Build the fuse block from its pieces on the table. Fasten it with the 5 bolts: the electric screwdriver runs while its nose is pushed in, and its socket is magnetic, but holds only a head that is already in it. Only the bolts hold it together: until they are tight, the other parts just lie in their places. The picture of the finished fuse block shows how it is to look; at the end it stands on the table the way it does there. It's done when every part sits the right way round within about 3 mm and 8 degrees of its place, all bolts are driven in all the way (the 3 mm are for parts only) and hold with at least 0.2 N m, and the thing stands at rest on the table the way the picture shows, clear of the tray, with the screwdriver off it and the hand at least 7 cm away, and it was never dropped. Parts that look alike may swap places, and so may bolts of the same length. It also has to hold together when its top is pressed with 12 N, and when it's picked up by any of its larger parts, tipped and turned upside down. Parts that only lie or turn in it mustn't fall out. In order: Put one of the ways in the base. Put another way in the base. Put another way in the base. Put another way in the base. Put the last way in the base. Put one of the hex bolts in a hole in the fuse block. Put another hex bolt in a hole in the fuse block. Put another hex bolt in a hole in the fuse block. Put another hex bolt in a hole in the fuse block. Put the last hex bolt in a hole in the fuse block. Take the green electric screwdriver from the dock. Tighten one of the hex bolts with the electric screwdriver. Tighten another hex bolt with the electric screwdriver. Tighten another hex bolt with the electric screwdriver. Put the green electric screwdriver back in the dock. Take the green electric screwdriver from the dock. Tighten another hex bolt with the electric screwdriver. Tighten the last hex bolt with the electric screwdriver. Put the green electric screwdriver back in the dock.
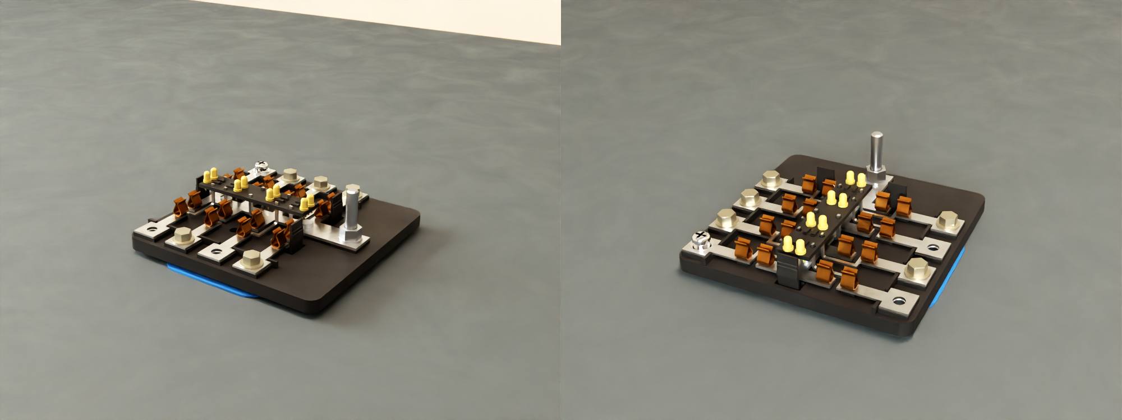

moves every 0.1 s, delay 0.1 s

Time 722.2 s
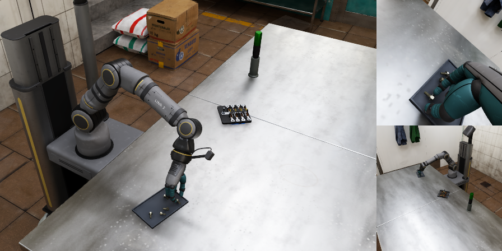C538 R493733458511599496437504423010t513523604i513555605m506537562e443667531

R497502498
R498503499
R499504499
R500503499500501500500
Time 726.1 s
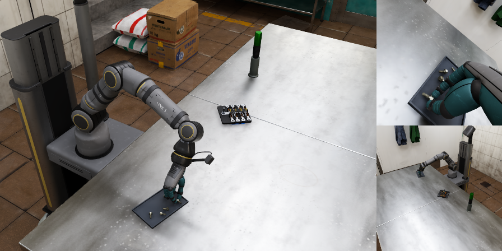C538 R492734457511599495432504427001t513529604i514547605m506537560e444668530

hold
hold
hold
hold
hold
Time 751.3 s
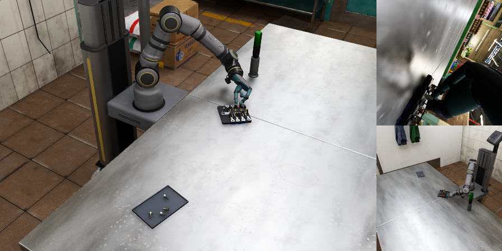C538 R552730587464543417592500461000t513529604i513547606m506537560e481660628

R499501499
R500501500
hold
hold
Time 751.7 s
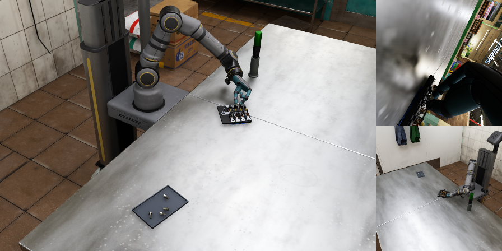C538 R552731587464543417592500461000t513529604i513547606m506537560e481660628

hold
hold
hold
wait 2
Rt500501500i500499500
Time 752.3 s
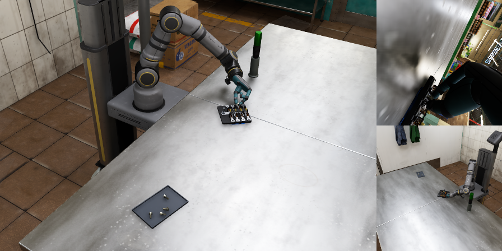C538 R552731587464543417592500461000t512529604i513547606m506537560e481660628

Rt501500500i500499500
Rt500499500i500501500
Rt500498500i500502500
hold
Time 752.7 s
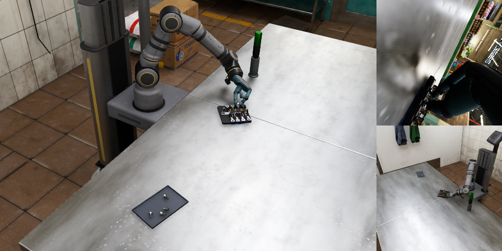C538 R552731587464543417592500461001t512528605i513548606m506537560e481660628

hold
Rt501500500i499502500m500500501
Rt501501500
hold
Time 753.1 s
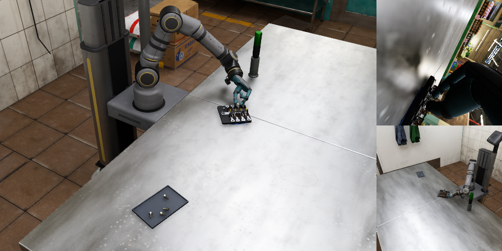C538 R552731587464543417592500461003t513527605i513550606m506537561e481660628

Rt500501500i500500499m500500501
hold
hold
hold
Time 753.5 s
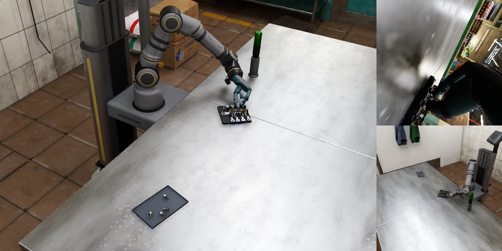C538 R552731587464543417592500461003t513528605i513550605m506537562e481660628

hold
hold
hold
hold
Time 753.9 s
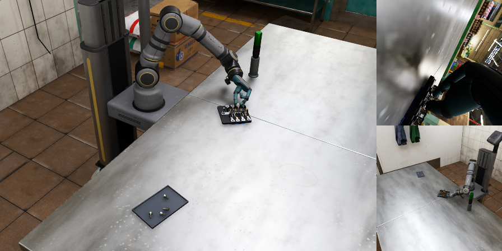C538 R552731587464543417592500461003t513528605i513550605m506537562e481660628

hold
hold
hold
hold
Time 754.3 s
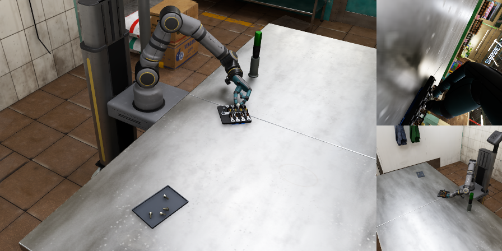C538 R552731587464543417592500461003t513528605i513550605m506537562e481660628

hold
hold
hold
hold
hold
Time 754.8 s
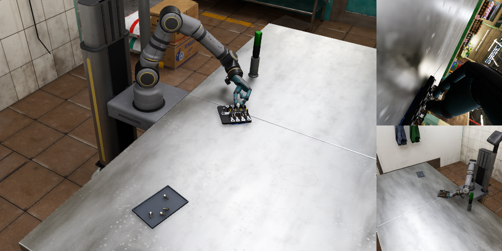C538 R552731587464543417592500461003t513528605i513550605m506537562e481660628

hold
hold
hold
hold
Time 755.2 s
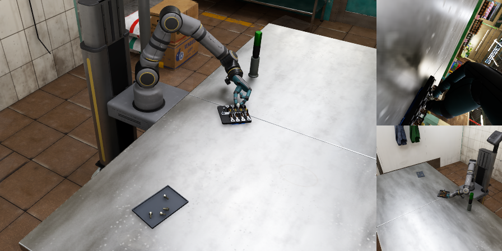C538 R552731587464543417592500461003t513528605i513550605m506537562e481660628

hold
hold
hold
hold
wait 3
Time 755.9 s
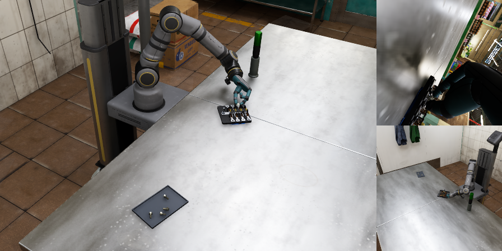C538 R552731587464543417592500461003t513528605i513550605m506537562e481660628

hold
hold
hold
hold
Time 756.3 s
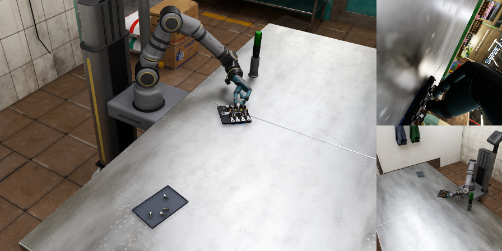C538 R552731587464543417592500461003t513528605i513550605m506537562e481660628

hold
hold
hold
hold
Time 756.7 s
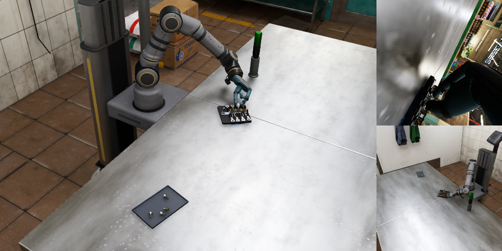C538 R552731587464543417592500461003t513528605i513550605m506537562e481660628

hold
hold
hold
hold
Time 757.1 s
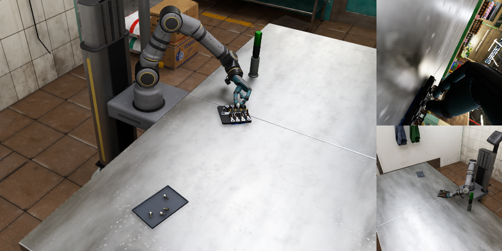C538 R552731587464543417592500461003t513528605i513550605m506537562e481660628

hold
hold
hold
hold
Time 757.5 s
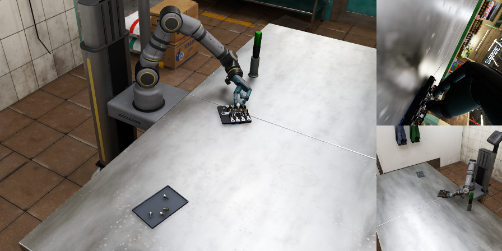C538 R552731587464543417592500461003t513528605i513550605m506537562e481660628

hold
hold
hold
hold
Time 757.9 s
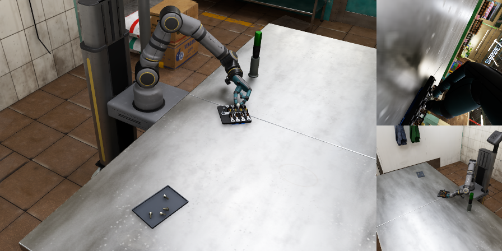C538 R552731587464543417592500461003t513528605i513550605m506537562e481660628

hold
hold
hold
hold
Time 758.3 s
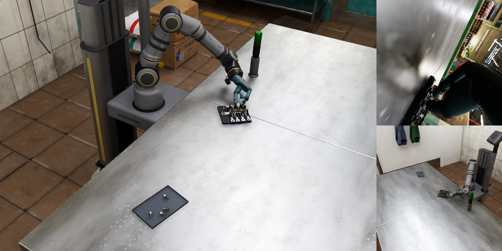C538 R552731587464543417592500461003t513528605i513550605m506537562e481660628

hold
hold
hold
hold
hold
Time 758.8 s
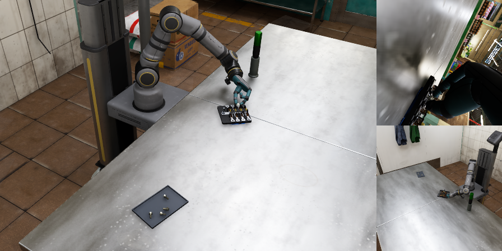C538 R552731587464543417592500461003t513528605i513550605m506537562e481660628

hold
hold
hold
hold
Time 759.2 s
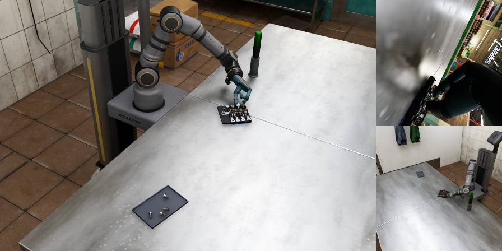C538 R552731587464543417592500461003t513528605i513550605m506537562e481660628

hold
hold
hold
hold
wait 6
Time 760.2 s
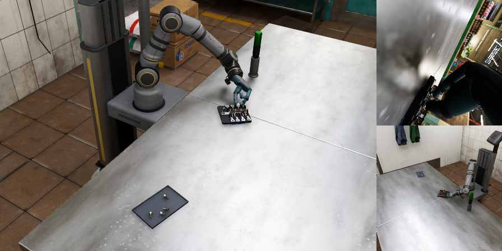C538 R552731587464543417592500461003t513528605i513550605m506537562e481660628

hold
hold
hold
hold
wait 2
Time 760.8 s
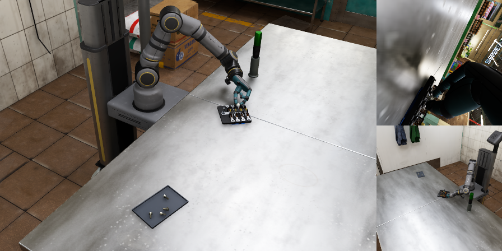C538 R552731587464543417592500461003t513528605i513550605m506537562e481660628

hold
R500499499
R501494502
R502487504
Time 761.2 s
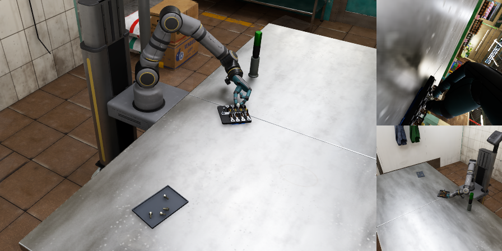C538 R552731587464543417592500461003t513528605i513550605m506537562e481660628

R502479505
R502474505
R501475503
R501480501
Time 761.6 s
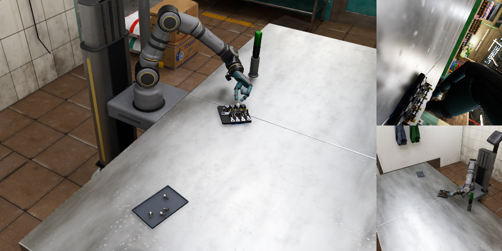C538 R553726588464543417592500461003t513528605i513550605m506537562e479659628

R500488500
hold
hold
R500499499
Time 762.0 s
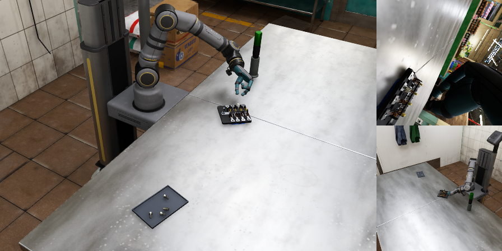C538 R553720589464543417592500461003t513528605i513550605m506537562e477658627

hold
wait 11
B500497500
B500491500
B500484500
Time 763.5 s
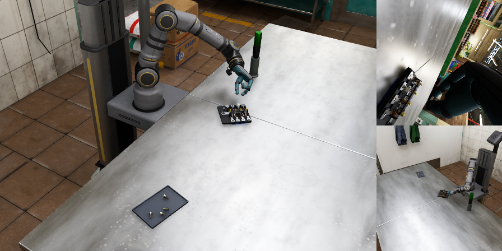C538 R552720588464543417592500461003t513528605i513550605m506537562e476658626

B500478500
R500500499 B500472500
B500466500
B500460500
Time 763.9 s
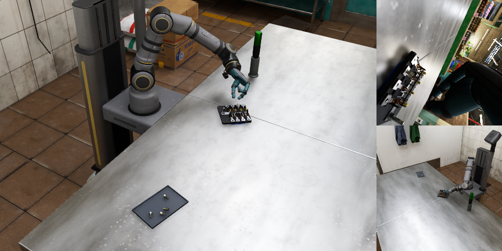C538 R547720579464543417592500461003t513528605i513550605m506537562e470658617

B500454500
B500449500
B500444500
B500440500
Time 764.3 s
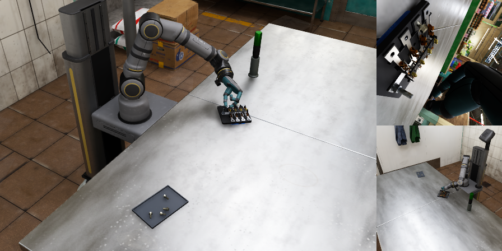C538 R537720562464543417592500461003t513528605i513550605m506537562e460658600

B500436500
B500432500
B499428500
B499425500
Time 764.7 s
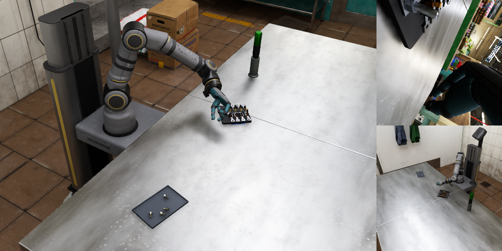C538 R523720539464543417592500461003t513528605i513550605m506537562e447658577

B500423500
B500422500
B500420500
B500420500
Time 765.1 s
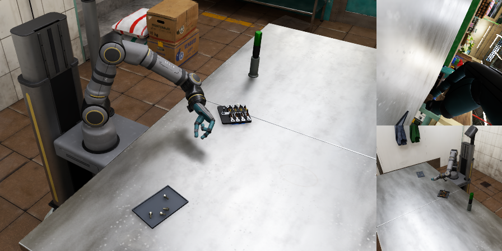C538 R509720516464543417592500461003t513528605i513550605m506537562e435658558

B500419500
B500420500
B500420500
B500422500
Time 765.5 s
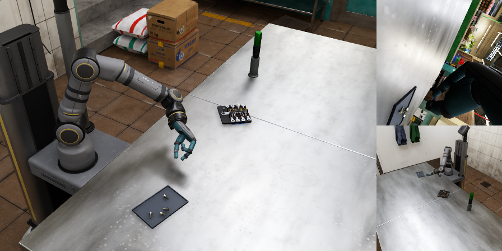C538 R490720485464543417592500461003t513528605i513550605m506537562e414658523

B500423500
B500426500
B500429500
B500432500
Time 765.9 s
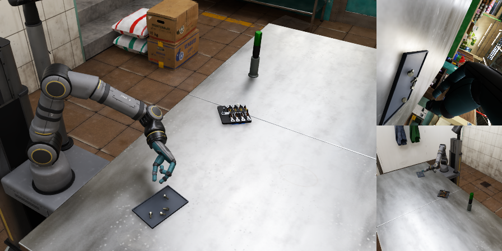C538 R477720462464543417592500461003t513528605i513550605m506537562e402658504

B500436500
B500440500
B499445500
B499449500
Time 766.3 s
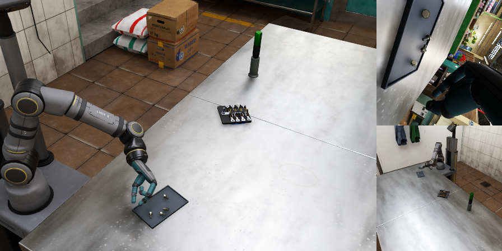C538 R464720440464543417592500461003t513528605i513550605m506537562e389658481

B500454500
B500460500
B500467500
B500473500
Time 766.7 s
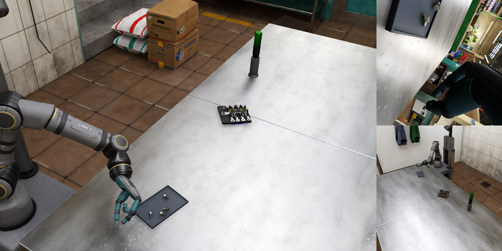C538 R454720424464543417592500461003t513528605i513550605m506537562e377658463

B500478500
B500484500
B500491500
hold
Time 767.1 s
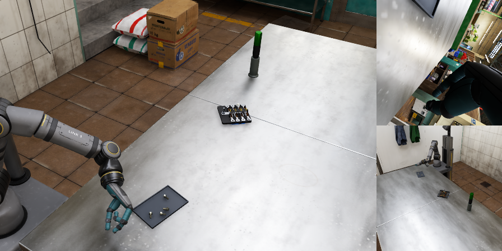C538 R450720418464543417592500461003t513528605i513550605m506537562e374658457

hold
hold
hold
hold
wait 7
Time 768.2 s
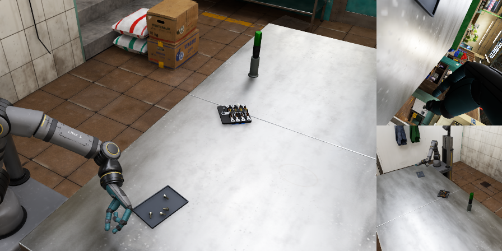C538 R450720418464543417592500461003t513528605i513550605m506537562e374658457

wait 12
R500496499
R500490500
R503485502504504498500t500496500i500504500
R508483505509510495500
R515485510515518491500
